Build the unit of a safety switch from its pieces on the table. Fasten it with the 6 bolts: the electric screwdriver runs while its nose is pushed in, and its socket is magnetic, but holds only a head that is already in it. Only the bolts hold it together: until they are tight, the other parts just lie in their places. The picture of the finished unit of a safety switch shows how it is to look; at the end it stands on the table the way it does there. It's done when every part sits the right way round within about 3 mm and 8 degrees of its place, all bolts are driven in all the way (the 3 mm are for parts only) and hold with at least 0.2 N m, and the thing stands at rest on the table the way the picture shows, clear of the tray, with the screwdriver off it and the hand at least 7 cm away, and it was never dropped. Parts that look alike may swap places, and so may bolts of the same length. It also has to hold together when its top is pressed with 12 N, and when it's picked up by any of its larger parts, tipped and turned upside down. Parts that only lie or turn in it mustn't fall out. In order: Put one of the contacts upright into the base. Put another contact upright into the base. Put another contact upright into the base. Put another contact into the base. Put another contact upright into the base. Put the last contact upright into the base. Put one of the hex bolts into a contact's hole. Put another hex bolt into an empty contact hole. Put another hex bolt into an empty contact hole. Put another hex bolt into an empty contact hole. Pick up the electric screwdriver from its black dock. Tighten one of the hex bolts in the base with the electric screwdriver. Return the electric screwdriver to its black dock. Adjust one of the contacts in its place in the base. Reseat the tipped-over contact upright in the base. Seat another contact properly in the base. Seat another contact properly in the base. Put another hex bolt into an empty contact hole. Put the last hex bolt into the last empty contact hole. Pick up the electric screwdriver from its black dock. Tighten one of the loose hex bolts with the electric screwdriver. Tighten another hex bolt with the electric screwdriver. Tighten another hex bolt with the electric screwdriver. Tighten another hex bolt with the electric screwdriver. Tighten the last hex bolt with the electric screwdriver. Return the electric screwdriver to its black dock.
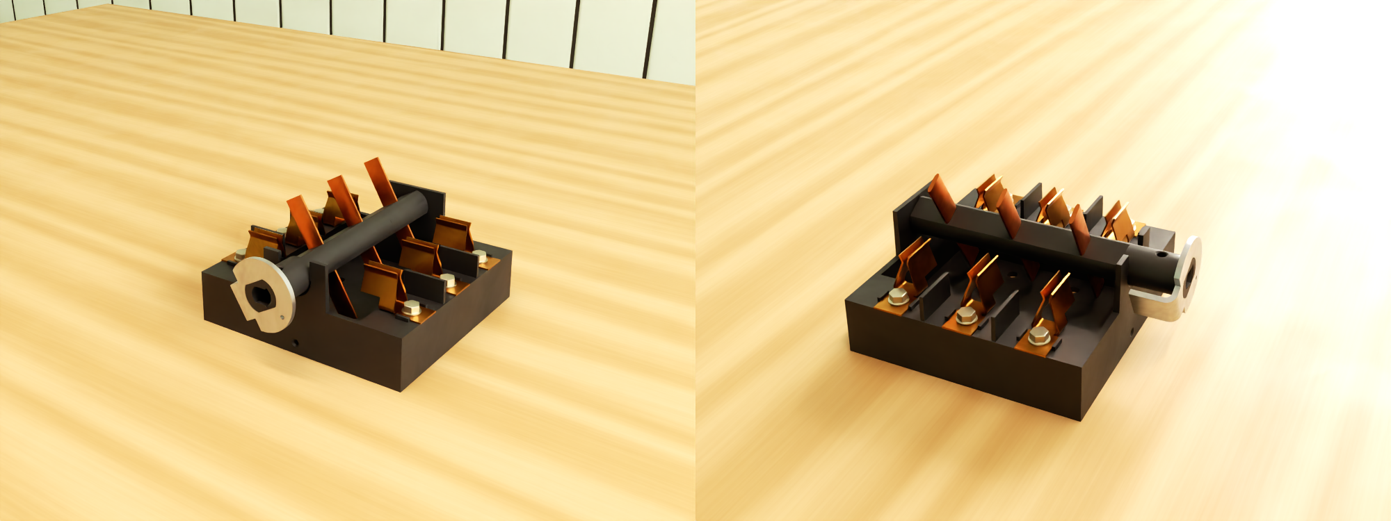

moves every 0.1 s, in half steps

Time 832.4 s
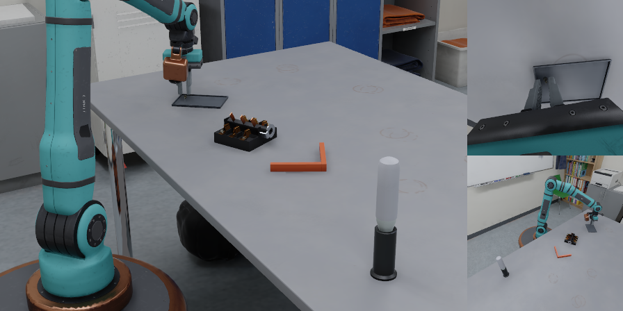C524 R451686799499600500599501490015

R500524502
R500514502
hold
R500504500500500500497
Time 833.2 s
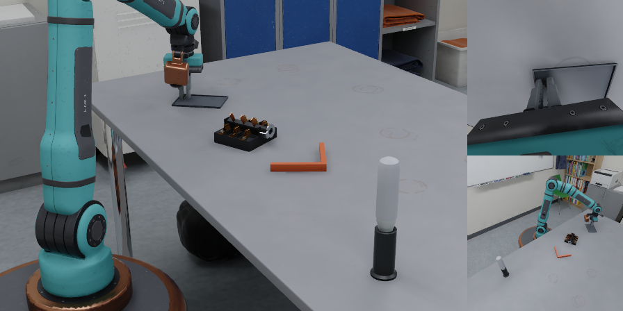C524 R451689800499600500600501490009

R500500498500500500497
hold
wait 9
R500496498502498500500
R500494498502494500500
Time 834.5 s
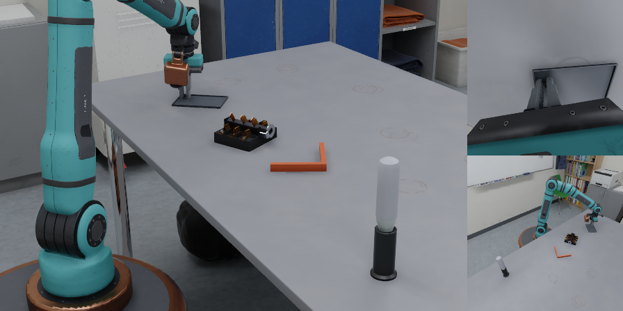C524 R451689800499600500600501491008

R500492498500482500500
R500492498500466500500
R500494498500450500500
R500496498500438500500
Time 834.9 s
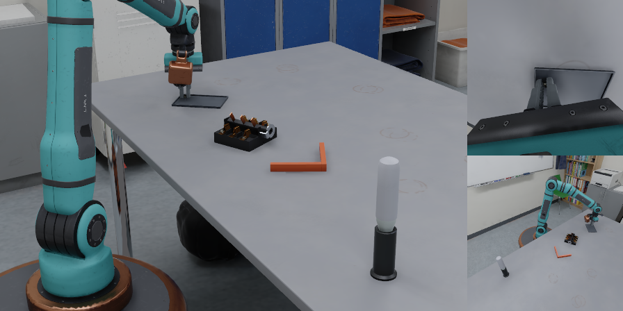C524 R451688799498600500600502507008

R500496498500430498500
R500498500500428498500
R500498498500426500500
R500498498500428500500
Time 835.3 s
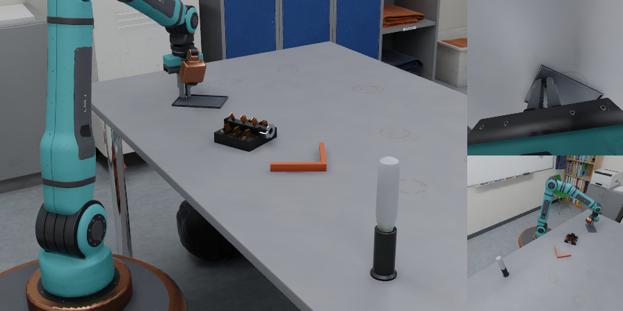C524 R451688800499600499588501548008

R500498498500428500500
R500498498502428500500
R500498498502428500500
R500498498500430500500
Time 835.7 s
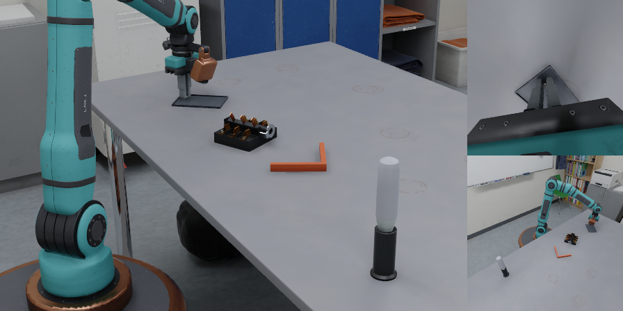C524 R451688799499600500559501580008

R500498498500438500500
R500502498500452500500
R500502498500470500500
R500502498500484500500
